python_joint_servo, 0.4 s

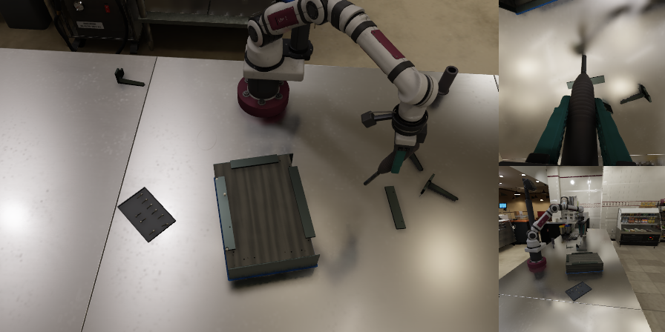R joints -38 40 59 -23 92 -72, 391 332 248, 0 11 -99, -99 14 1, 32. Camera 981 36 1108, -54 -5 -84, -8 100 0
arm.servo_j([-0.664, 0.691, 1.032, -0.393, 1.610, -1.262])
arm.gripper.move(0.032)

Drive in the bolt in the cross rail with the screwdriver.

arm.servo_j([-0.443, 0.663, 1.076, -0.366, 1.672, -1.564])
arm.gripper.move(0.000)
